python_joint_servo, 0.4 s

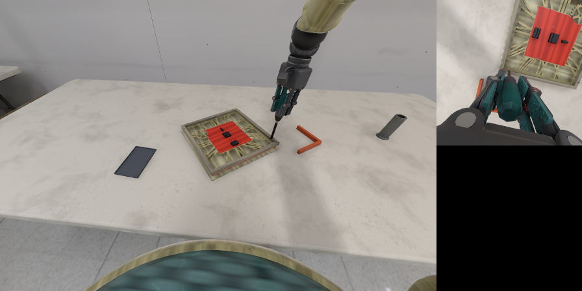R joints 161 -9 -2 108 14 -56 49, 666 -163 943, -3 5 -100, 83 55 0, 27. Torso joints 407. Base. Head 6 44. Camera 131 9 1259, 71 8 -70, 11 -99 0
arm.servo_j([2.818, -0.150, -0.027, 1.893, 0.245, -0.973, 0.862])
arm.gripper.move(0.027)
torso.move(0.407)
base.move(0.000, 0.000, 0.000)
head.move(0.109, 0.775)

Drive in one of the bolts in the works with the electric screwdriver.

arm.servo_j([2.813, -0.149, -0.027, 1.894, 0.245, -0.975, 0.862])
arm.gripper.move(0.001)
